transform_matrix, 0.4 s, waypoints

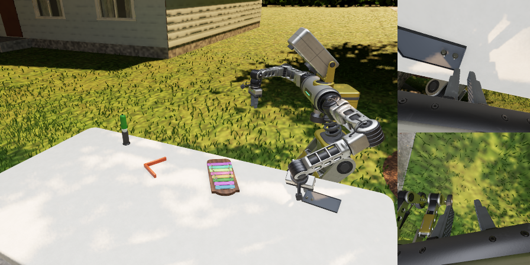R 348 -330 153, 1 0 -100, 31 -95 0, 40. L 220 448 48, -32 -51 -80, 88 -48 -5, 16. Base. Camera 605 1526 835, 6 -90 -43, -100 -6 -2
right matrix: 0.952 0.305 0.005 0.348 0.305 -0.952 0.001 -0.330 0.005 0.000 -1.000 0.153; gripper: 0.040
left matrix: 0.360 0.877 -0.318 0.220 0.718 -0.478 -0.506 0.448 -0.596 -0.046 -0.801 0.048; gripper: 0.016
base: 0.000 0.000 0.000

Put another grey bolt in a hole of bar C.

left matrix: 0.355 0.864 -0.356 0.180 0.613 -0.503 -0.609 0.476 -0.705 -0.002 -0.709 0.039
